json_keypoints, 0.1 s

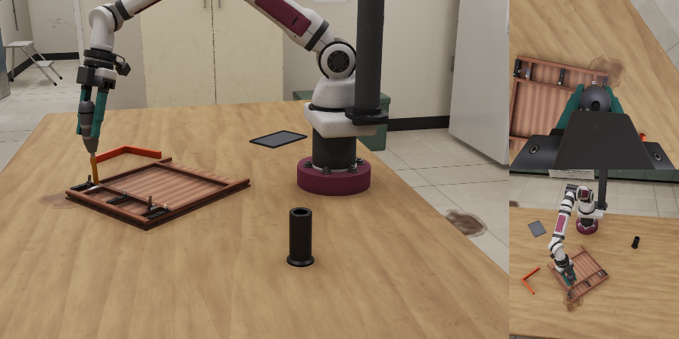R 547 -23 914, 23 24 -94, 73 -68 1, 35. Camera 360 1285 1254, -13 -94 -33, -99 14 -2
{"arm": {"points": [519.4, -51.4, 1027.3, 526.6, -3.9, 913.9, 567.1, -41.4, 914.2]}}

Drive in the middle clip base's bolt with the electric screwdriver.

{"arm": {"points": [521.3, -53.1, 1026.0, 537.8, -14.8, 913.0, 554.1, -27.4, 913.0]}}
